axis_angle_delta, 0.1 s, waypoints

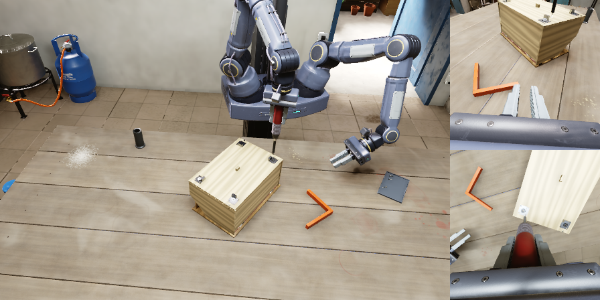R 426 -123 337, -1 1 -100, -42 -91 -1, 32. L 474 122 129, 7 -87 -49, -100 -7 -2, 17. Base. Camera 1309 -476 1033, -73 14 -67, 18 98 1

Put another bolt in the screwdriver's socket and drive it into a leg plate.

right position: 0.0 0.0 -0.6; rotation: -0.56 0.68 0.47 0.5; gripper: 2.2
left position: 0.9 4.9 -1.0; rotation: 1.00 0.01 -0.05 11.2; gripper: 1.1
base: 0.0 0.1 0.0
